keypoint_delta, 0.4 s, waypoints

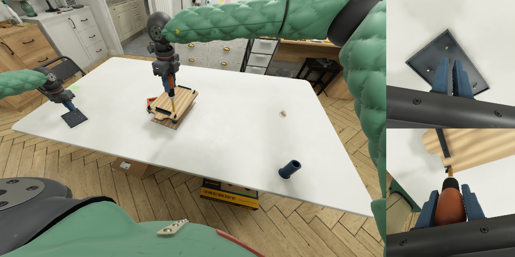R -97 342 525, 2 100 -1, 49 0 87, 35. L -723 565 632, 0 100 0, 100 0 1, 9. Camera 604, 0 76 65, 100 0 0

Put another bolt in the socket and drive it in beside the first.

R501515499517499530483499470 L500500500504500500495500500
